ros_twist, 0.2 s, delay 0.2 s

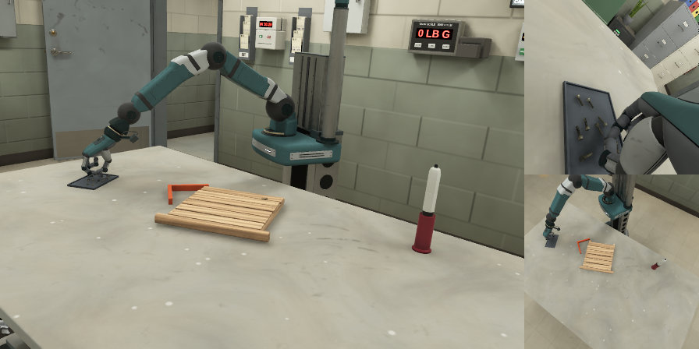R 759 39 14, 3 -7 -100, 99 13 2, 0, tips 18 40 106, 19 53 108, 7 45 63. Base. Camera 905 1599 501, -42 -86 -29, -90 42 6

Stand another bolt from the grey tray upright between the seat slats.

twist: {linear: {x: -0.025, y: 0.028, z: 0.098}, angular: {x: 0.01, y: 0.00, z: 0.09}}
gripper: {position: 0.000}
thumb: {thumb_x: 0.000, thumb_y: -0.005, thumb_z: 0.000}
index: {index_x: -0.004, index_y: 0.010, index_z: 0.004}
middle: {middle_x: 0.000, middle_y: 0.000, middle_z: 0.005}
cmd_vel: {linear: {x: 0.000, y: 0.000}, angular: {z: 0.00}}
